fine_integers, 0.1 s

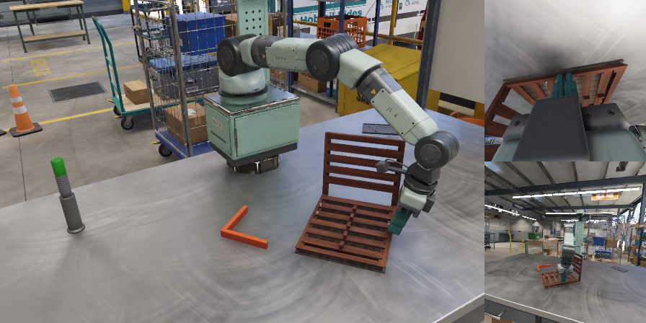R 588 65 46, -22 -17 -96, 62 -79 0, 6. Camera 1164 -625 656, -80 40 -44, 47 88 -6
58777,6489,4636,28579,9870,-4023,616

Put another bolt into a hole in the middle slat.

58481,6540,4635,28580,9869,-4023,355
